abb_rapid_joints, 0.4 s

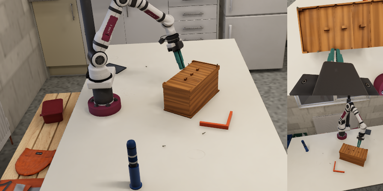R joints -26 24 106 -38 50 74, 408 121 163, 27 -19 -95, -68 -73 -4, 6. Camera 363 -1603 975, -8 87 -49, 100 5 -8
MoveAbsJ [-26.0,24.1,106.4,-38.3,50.1,73.5], vmax, fine, tool0;
g_MoveTo 6.0;

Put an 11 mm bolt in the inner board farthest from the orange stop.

MoveAbsJ [-26.1,24.2,106.4,-38.3,50.1,73.6], vmax, fine, tool0;
g_MoveTo 21.4;
